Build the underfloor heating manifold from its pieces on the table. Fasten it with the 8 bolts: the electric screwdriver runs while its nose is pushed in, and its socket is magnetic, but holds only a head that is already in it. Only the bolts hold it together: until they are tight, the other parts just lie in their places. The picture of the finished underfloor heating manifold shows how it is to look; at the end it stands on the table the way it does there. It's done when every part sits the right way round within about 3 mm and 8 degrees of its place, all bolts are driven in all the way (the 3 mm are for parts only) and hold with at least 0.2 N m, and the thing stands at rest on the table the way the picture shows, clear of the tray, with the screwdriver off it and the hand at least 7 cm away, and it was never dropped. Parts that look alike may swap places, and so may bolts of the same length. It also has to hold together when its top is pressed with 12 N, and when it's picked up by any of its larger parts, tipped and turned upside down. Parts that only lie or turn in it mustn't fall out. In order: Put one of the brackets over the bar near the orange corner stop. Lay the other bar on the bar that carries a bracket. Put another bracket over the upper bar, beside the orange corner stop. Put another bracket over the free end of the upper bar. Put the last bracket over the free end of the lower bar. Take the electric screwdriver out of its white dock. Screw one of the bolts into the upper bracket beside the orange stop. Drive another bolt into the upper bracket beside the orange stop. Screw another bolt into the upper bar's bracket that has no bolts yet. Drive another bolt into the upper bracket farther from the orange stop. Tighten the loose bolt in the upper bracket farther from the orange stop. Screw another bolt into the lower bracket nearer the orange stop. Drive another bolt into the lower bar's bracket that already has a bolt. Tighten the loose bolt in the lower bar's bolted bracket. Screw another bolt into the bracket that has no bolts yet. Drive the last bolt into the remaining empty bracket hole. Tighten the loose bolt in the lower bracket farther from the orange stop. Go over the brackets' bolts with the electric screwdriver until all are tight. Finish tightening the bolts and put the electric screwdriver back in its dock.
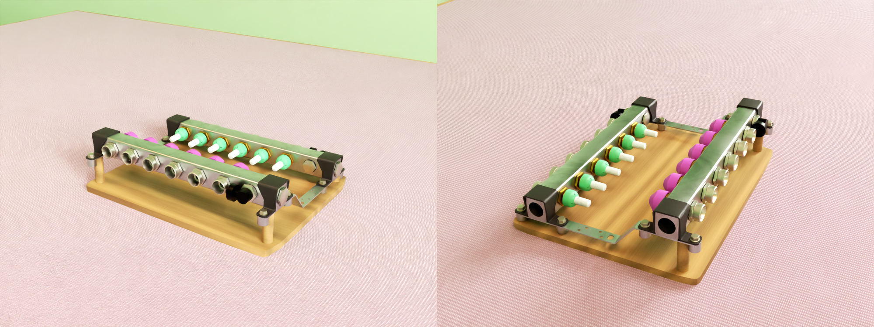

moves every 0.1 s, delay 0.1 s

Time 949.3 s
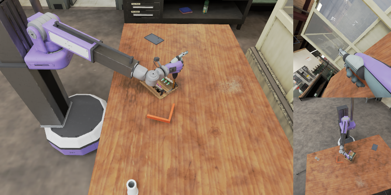C549 R544667478522501598597494478000t565595580i522530564m505529566r489529568l472537572e484667445

R500504500
R500504500
hold
hold
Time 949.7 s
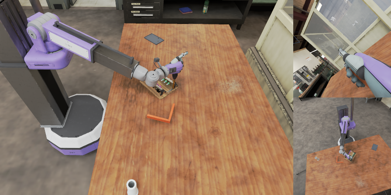C549 R544668478521501598598494479000t565595580i522530564m505529566r489529568l472537572e484668445

hold
hold
R499502500
hold
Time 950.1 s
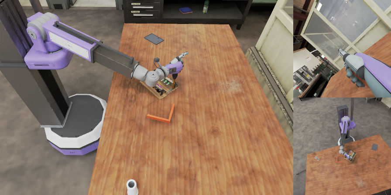C549 R544668478522501598597494479000t565595580i522530564m505529566r489529568l472537572e484668445

hold
hold
R500502500
hold
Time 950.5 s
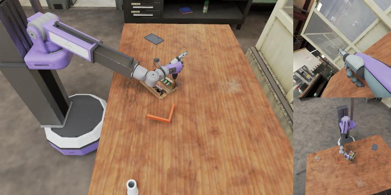C549 R544668478522502598597494479000t565595580i522530564m505529566r489529568l472537572e484668445

hold
hold
R500501500502501500500
hold
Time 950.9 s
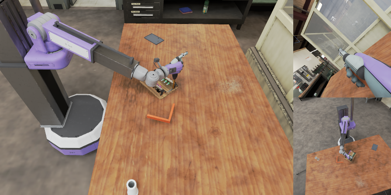C549 R544669479521502598598494479000t565595580i522530564m505529566r489529568l472537572e484668445

Rm500502492r500501494
R499502499
hold
hold
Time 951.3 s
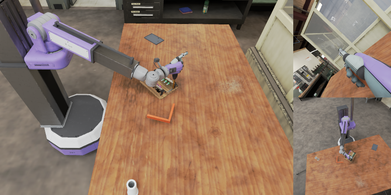C549 R544669478522501598597494478000t565595580i522530564m505529566r489529568l472537572e484668445

R500501500
hold
hold
hold
